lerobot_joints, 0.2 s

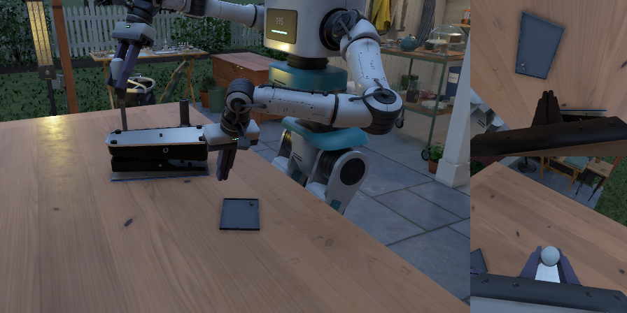R joints 102 5 -92 58 -94 68 -151, 662 44 1056, 45 24 -86, 46 -89 0, 37. L joints 33 57 -35 102 84 -84 121, 438 261 838, 3 -41 -91, 100 4 2, 3. Torso joints 361. Base. Camera 754 1157 1282, -34 -86 -38, -93 37 0
{"right_j1.pos": 101.7, "right_j2.pos": 4.7, "right_j3.pos": -91.8, "right_j4.pos": 58.4, "right_j5.pos": -93.6, "right_j6.pos": 68.0, "right_j7.pos": -151.2, "right_grip.pos": 29, "left_j1.pos": 32.7, "left_j2.pos": 57.3, "left_j3.pos": -35.4, "left_j4.pos": 101.8, "left_j5.pos": 84.3, "left_j6.pos": -83.6, "left_j7.pos": 120.6, "left_grip.pos": 2, "t1.pos": 361.1, "forward.pos": 0.0, "left.pos": 0.0, "turn_left.pos": 0.0}

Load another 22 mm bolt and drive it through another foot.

{"right_j1.pos": 103.0, "right_j2.pos": 5.9, "right_j3.pos": -90.3, "right_j4.pos": 65.8, "right_j5.pos": -92.2, "right_j6.pos": 69.0, "right_j7.pos": -150.9, "right_grip.pos": 0, "left_j1.pos": 28.9, "left_j2.pos": 54.9, "left_j3.pos": -29.6, "left_j4.pos": 96.2, "left_j5.pos": 95.9, "left_j6.pos": -78.3, "left_j7.pos": 113.5, "left_grip.pos": 0, "t1.pos": 361.1, "forward.pos": 0.0, "left.pos": -0.1, "turn_left.pos": 0.0}
